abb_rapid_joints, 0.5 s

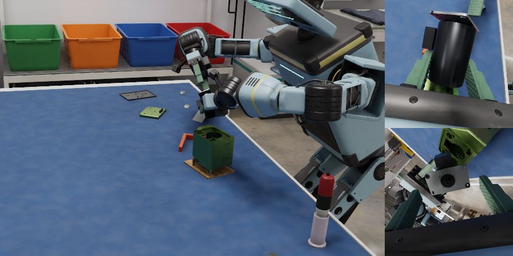R joints 109 48 -67 113 -66 57 -90, 474 -57 253, 0 82 -57, -51 -49 -70, 86. L joints 131 43 -105 112 -50 32 137, 475 18 199, 0 -82 -57, -100 -1 1, 48. Torso joints 357. Base. Camera 1091 1599 807, -31 -88 -37, -95 31 5
T_ROB_R: MoveAbsJ [108.8,47.6,-67.0,112.9,-65.9,56.7,-89.8], vmax, fine, tool0;
T_ROB_R: g_MoveTo 86.2;
T_ROB_L: MoveAbsJ [131.3,43.1,-105.0,112.4,-50.2,32.0,136.7], vmax, fine, tool0;
T_ROB_L: g_MoveTo 48.1;
Set_torso [356.6];
Set_base [0.0,0.0,0.0];

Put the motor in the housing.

T_ROB_R: MoveAbsJ [107.5,44.2,-68.1,111.7,-67.8,55.1,-90.0], vmax, fine, tool0;
T_ROB_L: MoveAbsJ [131.2,43.3,-104.8,112.5,-50.1,31.9,136.6], vmax, fine, tool0;
T_ROB_L: g_MoveTo 38.1;
